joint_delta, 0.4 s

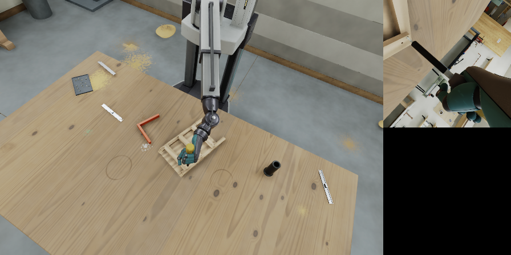R joints -30 73 197 -98 -33 12, 831 277 152, 76 -65 -10, 63 76 -15, 0, tips 36 64 103, 19 32 73, 5 28 74, -8 26 68, -20 27 69. Torso joints 660. Base. Camera 1126 451 943, -50 -21 -84, -49 87 7

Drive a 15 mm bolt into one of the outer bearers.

R501500499503502500500t499502499i501499496m500500500r499502489l502500485 B500500500
